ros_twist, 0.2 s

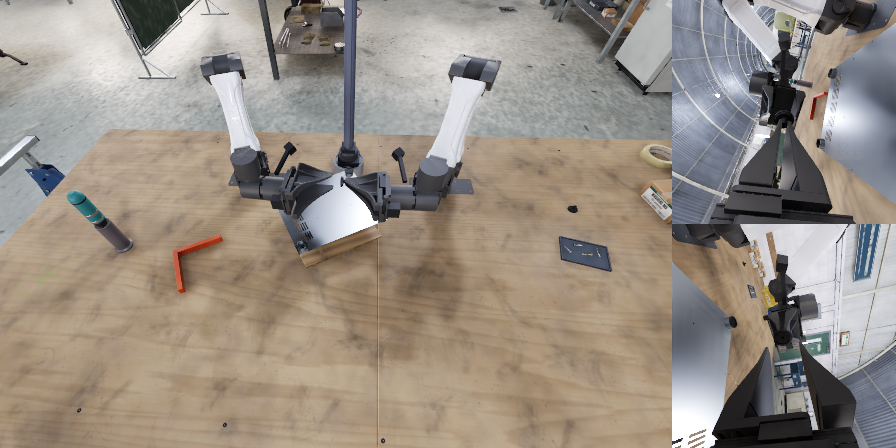R 271 -32 206, 9 100 0, 1 0 100, 38. L 271 20 205, 0 -100 0, 0 0 -100, 7. Camera 806 51 719, -62 -8 -78, -8 100 -4

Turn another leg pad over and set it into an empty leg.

right_twist: {linear: {x: -0.007, y: 0.031, z: 0.002}, angular: {x: 0.00, y: 0.00, z: 0.00}}
right_gripper: {position: 0.038}
left_twist: {linear: {x: 0.000, y: 0.000, z: 0.000}, angular: {x: 0.00, y: 0.00, z: 0.00}}
left_gripper: {position: 0.003}
